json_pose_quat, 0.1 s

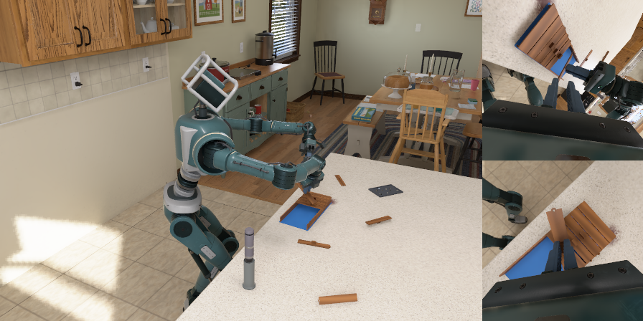R 494 -128 102, 0 48 -88, 95 28 15, 7. L 536 -15 177, -25 -69 -68, -1 -70 71, 17. Base. Camera -147 -1762 985, 18 90 -39, 98 -20 0
{"right": {"position": [0.494, -0.128, 0.102], "rotation": [0.143, -0.566, -0.787, -0.200], "gripper": 0.007}, "left": {"position": [0.536, -0.015, 0.177], "rotation": [0.381, 0.916, -0.051, -0.113], "gripper": 0.017}, "base": [0.000, 0.000, 0.000]}

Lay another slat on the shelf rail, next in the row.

{"right": {"position": [0.497, -0.134, 0.101], "rotation": [0.152, -0.686, -0.694, -0.157], "gripper": 0.000}, "left": {"position": [0.536, -0.015, 0.178], "rotation": [0.381, 0.916, -0.050, -0.113]}}
